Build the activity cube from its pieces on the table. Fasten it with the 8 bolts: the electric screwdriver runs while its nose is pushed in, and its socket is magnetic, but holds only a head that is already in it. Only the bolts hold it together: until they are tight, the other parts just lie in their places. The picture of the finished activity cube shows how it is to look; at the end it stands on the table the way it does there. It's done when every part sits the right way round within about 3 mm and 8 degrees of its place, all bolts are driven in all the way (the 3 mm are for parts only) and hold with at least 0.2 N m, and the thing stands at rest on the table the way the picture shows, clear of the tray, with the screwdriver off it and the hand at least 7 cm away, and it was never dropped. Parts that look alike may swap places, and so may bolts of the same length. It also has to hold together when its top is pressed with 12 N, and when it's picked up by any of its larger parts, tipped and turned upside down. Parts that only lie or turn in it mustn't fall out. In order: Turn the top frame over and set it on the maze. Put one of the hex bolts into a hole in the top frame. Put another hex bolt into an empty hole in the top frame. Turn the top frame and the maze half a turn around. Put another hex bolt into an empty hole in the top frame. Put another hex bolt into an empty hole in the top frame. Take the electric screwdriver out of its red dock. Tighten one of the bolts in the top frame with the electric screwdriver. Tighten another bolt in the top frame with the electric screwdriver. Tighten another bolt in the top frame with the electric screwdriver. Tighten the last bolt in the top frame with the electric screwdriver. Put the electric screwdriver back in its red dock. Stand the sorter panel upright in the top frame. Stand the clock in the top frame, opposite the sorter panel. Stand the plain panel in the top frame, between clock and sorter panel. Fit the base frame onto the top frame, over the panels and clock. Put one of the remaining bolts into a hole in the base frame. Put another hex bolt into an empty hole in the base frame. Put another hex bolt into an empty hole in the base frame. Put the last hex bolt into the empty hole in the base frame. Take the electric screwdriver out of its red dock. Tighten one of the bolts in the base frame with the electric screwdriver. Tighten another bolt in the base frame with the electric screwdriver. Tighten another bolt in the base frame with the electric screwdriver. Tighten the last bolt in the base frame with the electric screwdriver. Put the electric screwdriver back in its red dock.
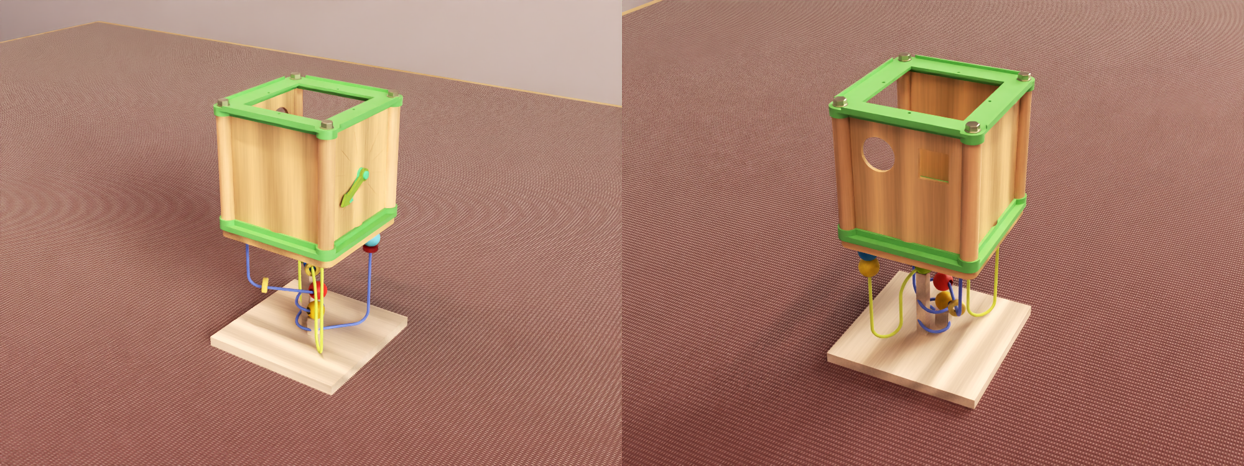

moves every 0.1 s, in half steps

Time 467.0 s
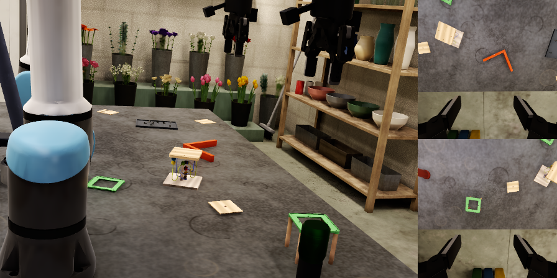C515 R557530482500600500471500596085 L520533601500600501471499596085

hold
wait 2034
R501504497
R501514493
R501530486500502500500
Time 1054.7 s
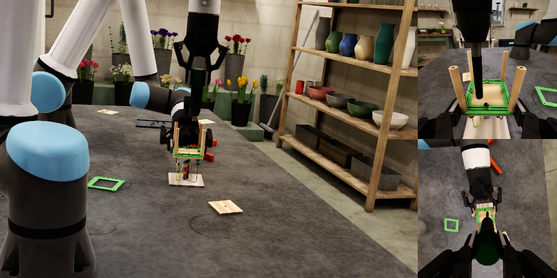C515 R498547555500600499600500501034 L496591552512526404401500488074

R487506509
R495506503
R500506500
R500504500
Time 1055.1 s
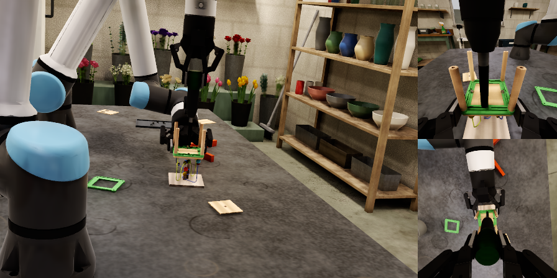C515 R497548556500600500600500503034 L496591552512525404401500488074

R499502498
R501502497
R498502496
hold
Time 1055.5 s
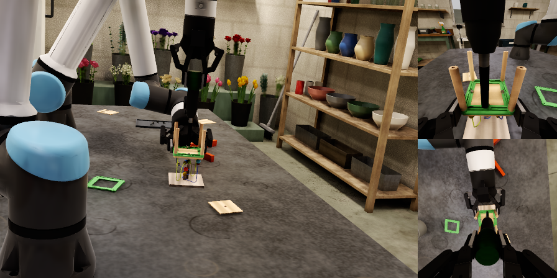C515 R496548556500600500600500503034 L496591552512526404401500488074

R496502497
R498502496
R498500496
R499498498
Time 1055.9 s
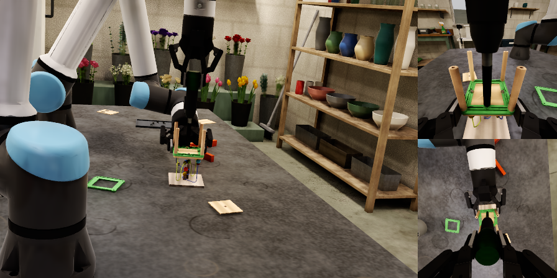C515 R496549555500600500600500503034 L496591552512526404401500488074

R501496502
hold
R501500502
R500504500
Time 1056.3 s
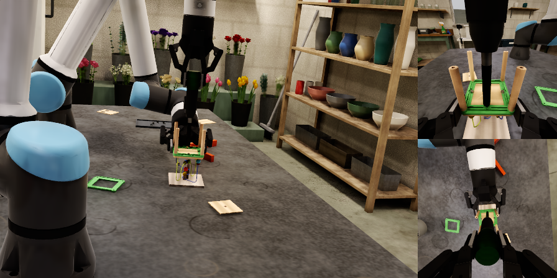C515 R496548555500600500600500503034 L496591552512526404401500488074

R500506500
R500508500
hold
R500506500500500500500
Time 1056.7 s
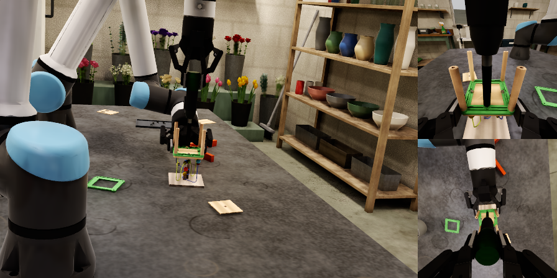C515 R496549555500600500600500503034 L496591552512525404401500488074

hold
hold
hold
hold
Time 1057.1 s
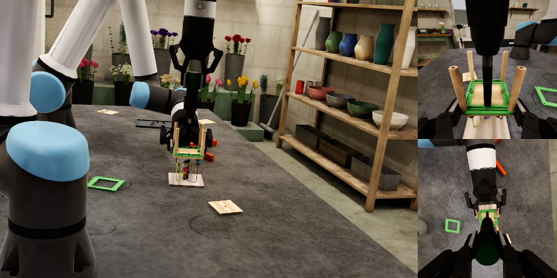C515 R496549556500600500600500503034 L496591552512525404401500488074

R502506499
hold
R500506500500502500500
R500508500
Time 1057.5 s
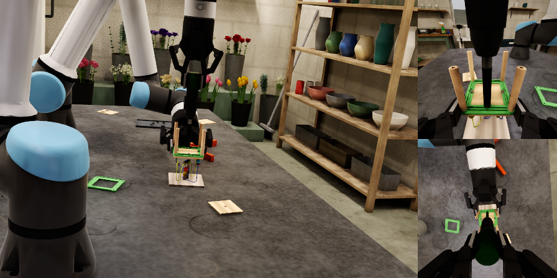C515 R496549555500600500600500503034 L496591552512525404401500488074

R500508500500502500500
R500506500500502500500
R500506500500502500500
R500508500500502500500
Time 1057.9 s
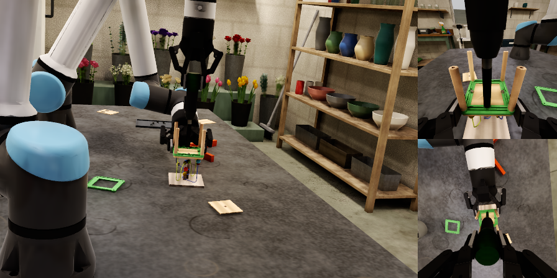C515 R496550556500600499600500501034 L496591552512525404401500488074

R500508500500502500500
hold
R500506500500502500500
hold
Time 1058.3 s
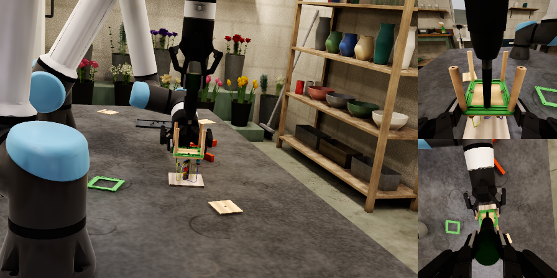C515 R496550556500600499600500500034 L496591552512525404401500488074

R502508499500502500500
hold
R499506498500502500500
R499506498
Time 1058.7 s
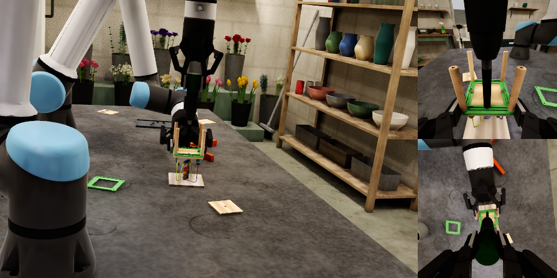C515 R496550556499600500600501498034 L496591552512525404401500488074

R499508498500502500500
R500508500500502500500
R500508500500502500500
hold
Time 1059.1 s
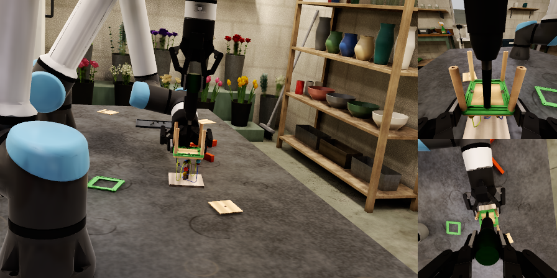C515 R496550556499600499600501497034 L496591552512525404401500488074

R499508498502502499500
hold
R499508498500502500500
R500508500500504500500
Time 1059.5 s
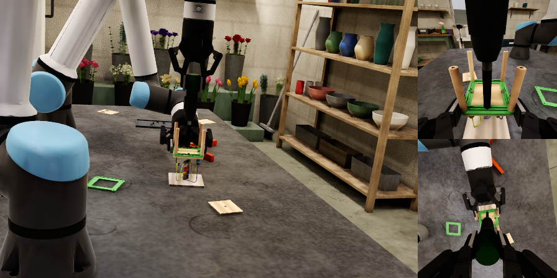C515 R496550555500600500600500496034 L496591552512525404401500488074

hold
hold
R500506500500502500500
hold
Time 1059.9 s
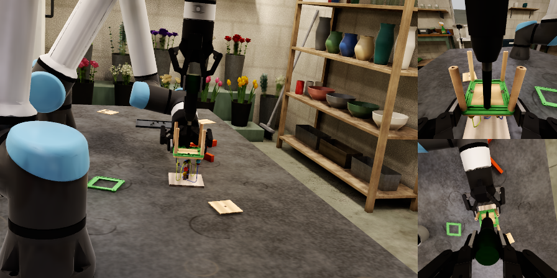C515 R496550555500600500600500494034 L496591552512525404401500488074

R500508500500502500500
hold
R500498500500500500500
hold
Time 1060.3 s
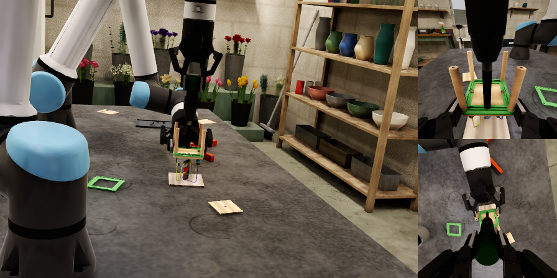C515 R496550556500600500600500494034 L496591552512525404401500488074

hold
hold
hold
hold
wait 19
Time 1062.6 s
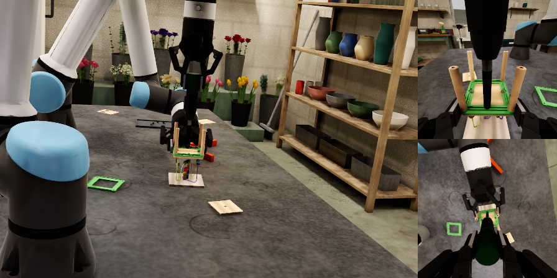C515 R496550556500600500600500494034 L496591552512526404401500488074

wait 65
R500502500
R500500500
R500496500
R500488500
R500478500
R500468500
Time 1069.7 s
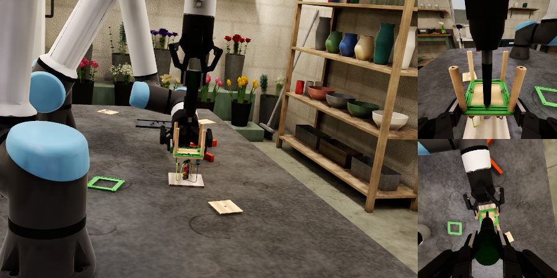C515 R496548556500600500600500494034 L496591552512526404401500488074

R500464500 L500500500500500500514
R500464500
R501468502
R500476500
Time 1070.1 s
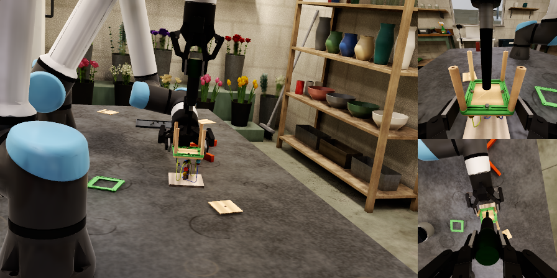C515 R496540556500600500600500494034 L496591552512526404401500488085

R500484500
hold
hold
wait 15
R500496500
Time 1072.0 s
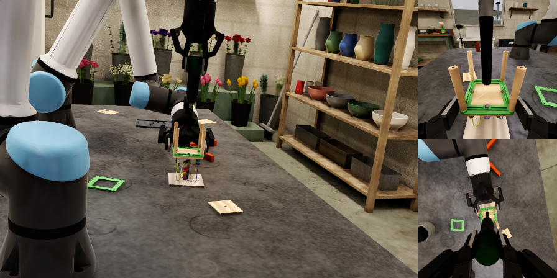C515 R496539556500600500600500494034 L496591552512526404401500488085

R500486500 L499498507
R499472498 L498496517
R501454490500504500500 L497492533
R505444479500506500500 L495490546
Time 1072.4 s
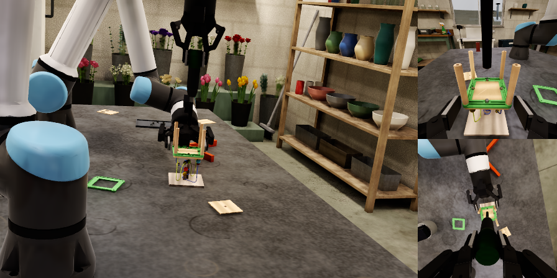C515 R496533555500600500600500493034 L496590556512525404401500488085

R511444458500512500500 L488486559504500503500
R518452436500516500500 L481484570507500508500
R524464419498522501500 L469484578511500512500
R527474411498524501500 L459486584517498516497
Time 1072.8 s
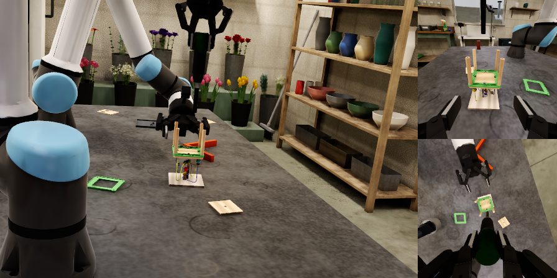C515 R499524544500600501599500484034 L493588568512528405401497487085

R528482405499526498500 L453488586520498521500
R529486402499528498500 L451492590524498523500
R529490402497526499500 L449496591524496523500
R529490402497526499500 L448498594524494523500
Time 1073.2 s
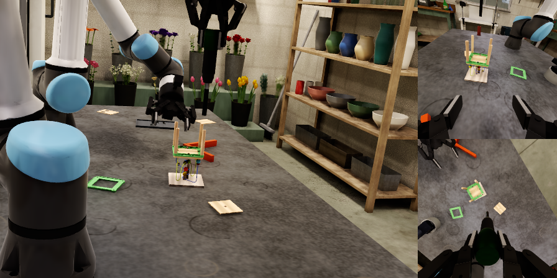C515 R505521524500600501593500464034 L482585587510543410403486482082

R529492402497526499500 L447498595525494525500
R528492401497526499500 L445500596525494525496
R529494398497526499500 L446502597526492522500
R527496399498526501500 L449502596526492522497
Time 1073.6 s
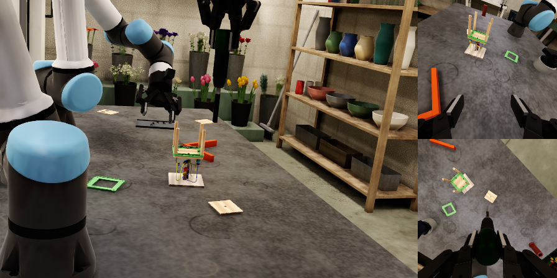C515 R511519502500600501585500447034 L471585608508558419408474472078

R528496396498528501500 L448502594526492522500
R529496394497528499500 L448502594526490522500
R529496398497526499500 L446502593526490522500
R529498402497526499500 L447502595525490521500
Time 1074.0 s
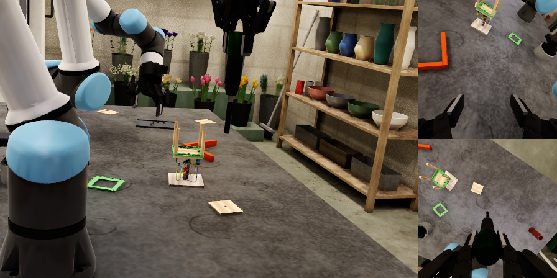C515 R517518477500600501571501429034 L458585631504574433416466458077

R531502401497526499500 L446504597527488520500
R530506400497526499500 L448506596527486520496
R530508400498526501500 L449506596528486519500
R530508400498528501500 L448508596528486519500
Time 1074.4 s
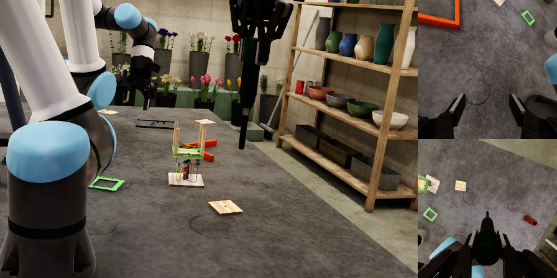C515 R523520455500600501555501417034 L447586651500585447426465443073

R529510402497526499500 L448510596527486517500
R529512402497526499500 L446510597527486517500
R531514401498526501500 L447510599526484515500
R531518401498526501500 L447510599528484514497
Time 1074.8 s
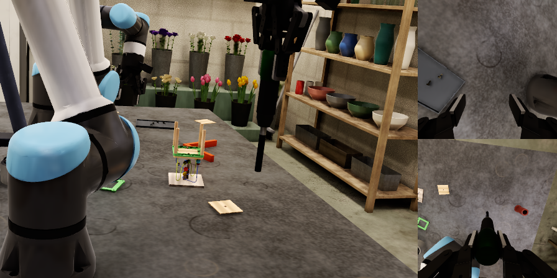C515 R529523434500600501538501407034 L436588672496593463436469429073

R528520401497526499500 L446510597530484513500
R527522399497528499500 L447510595530482513495
R528522401497528499500 L447512595529482512500
R528526401498526501500 L445512596529482512500
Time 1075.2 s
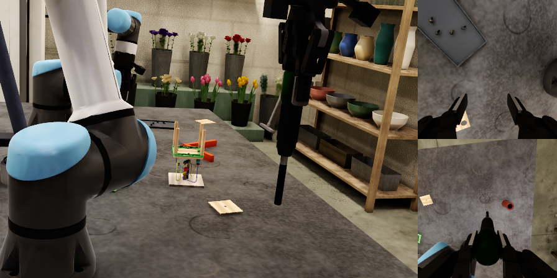C515 R535527413500600501518501402034 L424590693492598481449480417068

R527526406498524501500 L448516594528482510500
R528530405500526500500 L450518593530482509500
R524536419499522498500 L455526581526486506500
R519542435497518499500 L464532567521488505503
